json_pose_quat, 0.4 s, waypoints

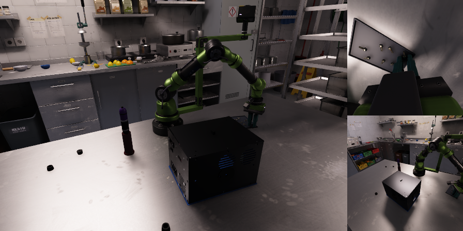R 202 414 19, 0 1 -100, 89 45 0, 15. Camera 886 -369 524, -83 38 -42, 43 90 -3
{"arm": {"position": [0.202, 0.414, 0.019], "rotation": [0.003, -0.525, -0.851, -0.002], "gripper": 0.015}}

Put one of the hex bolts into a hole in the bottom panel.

{"arm": {"gripper": 0.000}}
